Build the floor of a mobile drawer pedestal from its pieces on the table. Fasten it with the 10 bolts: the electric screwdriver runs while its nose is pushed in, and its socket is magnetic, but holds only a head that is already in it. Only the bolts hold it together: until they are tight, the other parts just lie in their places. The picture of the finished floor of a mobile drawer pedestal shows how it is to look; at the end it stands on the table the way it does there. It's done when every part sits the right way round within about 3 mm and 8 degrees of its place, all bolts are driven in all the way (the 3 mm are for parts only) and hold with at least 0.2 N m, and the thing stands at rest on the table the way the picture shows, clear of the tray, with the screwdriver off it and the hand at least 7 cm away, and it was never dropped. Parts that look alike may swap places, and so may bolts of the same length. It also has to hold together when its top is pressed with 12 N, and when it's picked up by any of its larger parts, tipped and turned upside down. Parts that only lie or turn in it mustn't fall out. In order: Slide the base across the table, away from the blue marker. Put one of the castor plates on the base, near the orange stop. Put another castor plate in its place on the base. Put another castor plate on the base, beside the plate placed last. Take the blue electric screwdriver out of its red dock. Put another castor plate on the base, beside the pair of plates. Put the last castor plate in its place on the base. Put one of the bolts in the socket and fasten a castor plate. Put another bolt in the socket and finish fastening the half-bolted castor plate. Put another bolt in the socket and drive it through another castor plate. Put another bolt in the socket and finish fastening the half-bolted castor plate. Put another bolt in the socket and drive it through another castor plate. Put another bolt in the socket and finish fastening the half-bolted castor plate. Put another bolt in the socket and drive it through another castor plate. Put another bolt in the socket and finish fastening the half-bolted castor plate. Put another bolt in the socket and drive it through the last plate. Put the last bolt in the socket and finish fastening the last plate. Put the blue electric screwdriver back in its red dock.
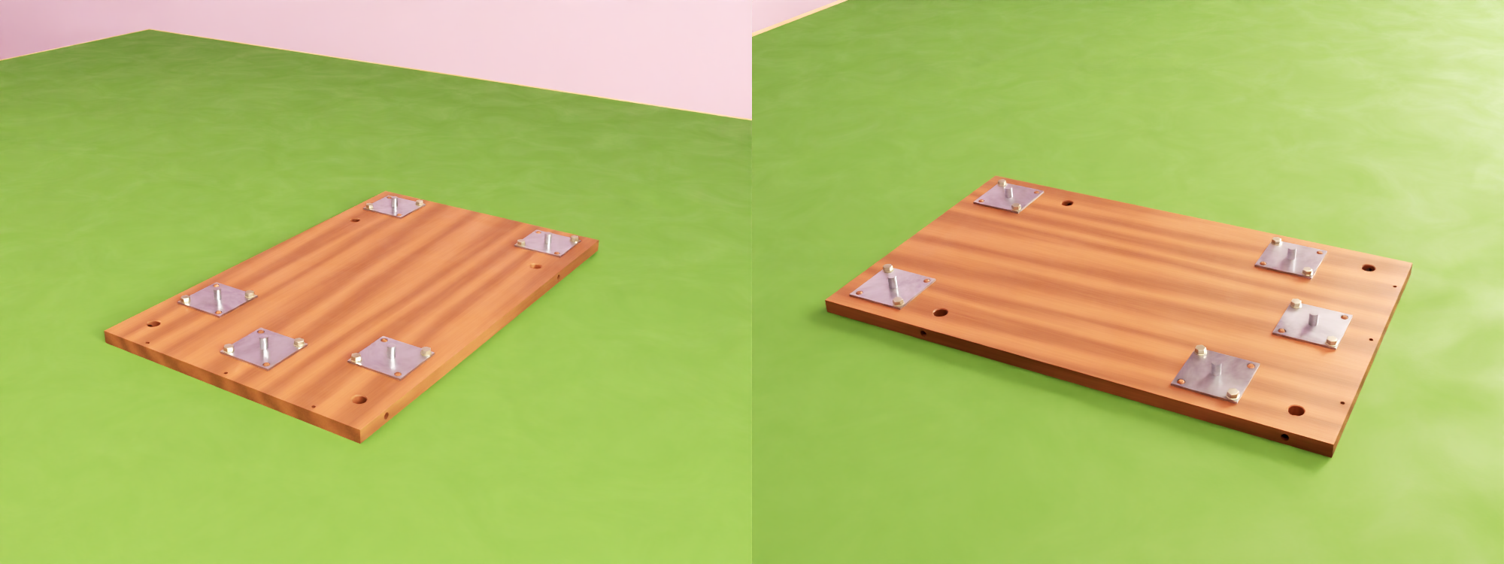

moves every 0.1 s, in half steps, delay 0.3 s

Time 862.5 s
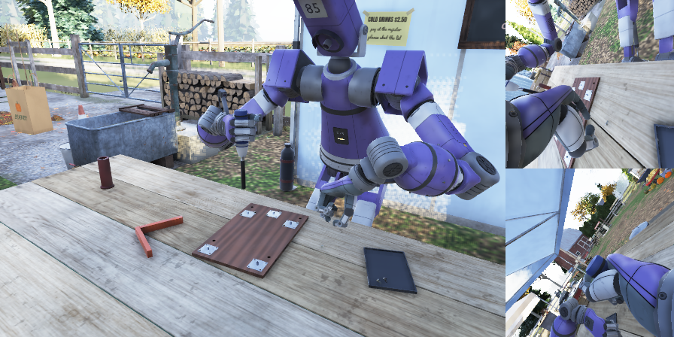C521 R509553464595495468468499405000t535564602i520538568m505537568r491533562e474588570 L548609439472593477550494414004t518467606i518439607m507457574r490460566e635582452

Ri501507489 L493512504523458489500
L494508503516470493500
Rt499504497 L496506501508482497500
L499504501504492499500
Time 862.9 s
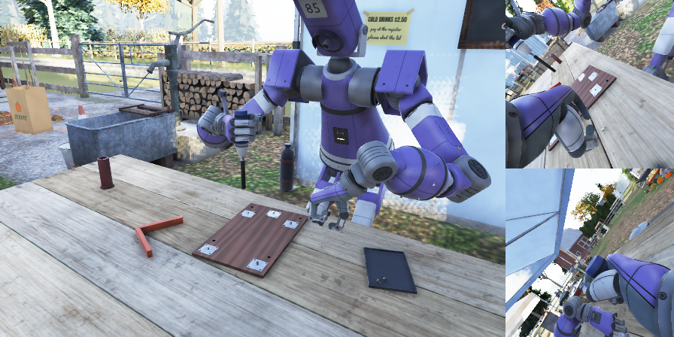C521 R509553464595495468468499405000t534564602i520538568m505537568r491533562e474588570 L546613440496600493580499441004t518467606i518439607m507457574r490460566e631584452

L500500500
hold
hold
hold
